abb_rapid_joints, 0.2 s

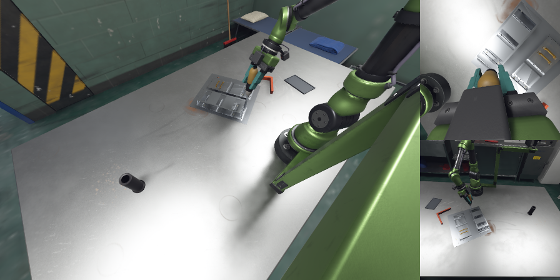R joints 26 2 8 126 9 68 -129, 304 -7 157, 9 39 -92, 97 -23 0, 37. Camera 31 455 531, 39 -35 -85, -66 -75 0
MoveAbsJ [26.3,1.8,8.4,126.1,9.4,67.6,-129.3], vmax, fine, tool0;
g_MoveTo 37.4;

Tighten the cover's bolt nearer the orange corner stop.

MoveAbsJ [26.6,1.8,8.3,126.5,11.4,66.8,-130.9], vmax, fine, tool0;
g_MoveTo 27.5;
